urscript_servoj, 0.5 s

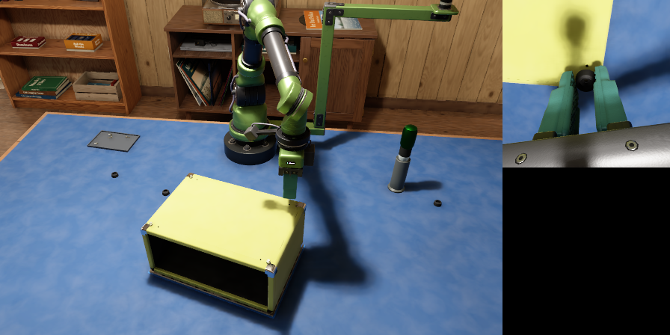R joints -17 21 3 90 -24 82 -93, 411 147 195, 0 0 -100, -100 0 0, 20. Camera 1140 166 814, -78 -11 -61, -13 99 -1
servoj([-0.2991, 0.3611, 0.0565, 1.5706, -0.4252, 1.4263, -1.6212])
rq_move(202)

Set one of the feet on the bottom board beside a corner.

servoj([-0.2970, 0.3835, 0.0598, 1.6089, -0.3996, 1.3506, -1.5920])
rq_move(209)
